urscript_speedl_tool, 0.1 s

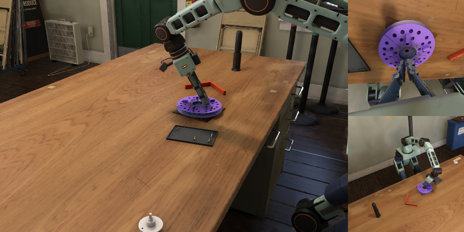R 112 452 1118, 48 88 0, 4 -2 100, 6. Base. Camera 509, 0 42 91, 100 -1 0

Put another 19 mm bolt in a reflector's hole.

speedl(in_tool([0.003, -0.001, 0.006, 0.00, 0.00, 0.00]), a=5)
rq_move(246)
set_base([0.000, 0.000, 0.00])
